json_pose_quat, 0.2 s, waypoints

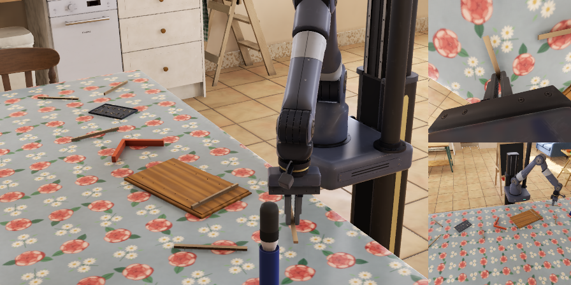R 382 349 49, 1 -1 -100, 89 -46 1, 8. Base. Camera 1059 1388 773, -39 -83 -40, -90 44 -3
{"arm": {"position": [0.382, 0.349, 0.049], "rotation": [0.005, 0.854, 0.520, 0.002], "gripper": 0.008}, "base": [0.000, 0.000, 0.000]}

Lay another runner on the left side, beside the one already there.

{"arm": {"position": [0.389, 0.323, 0.065], "rotation": [0.029, 0.864, 0.503, -0.006], "gripper": 0.000}}
